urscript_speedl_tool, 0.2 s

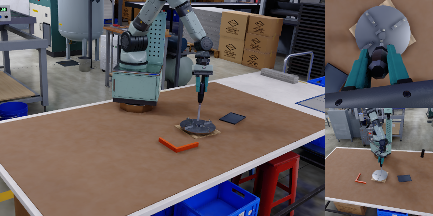R 233 529 1737, 4 96 -28, -99 0 -15, 29. Camera 739, 2 35 94, 100 -7 0

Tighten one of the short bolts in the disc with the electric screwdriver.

speedl(in_tool([0.018, 0.001, 0.008, 0.00, 0.00, 0.00]), a=5)
rq_move(255)
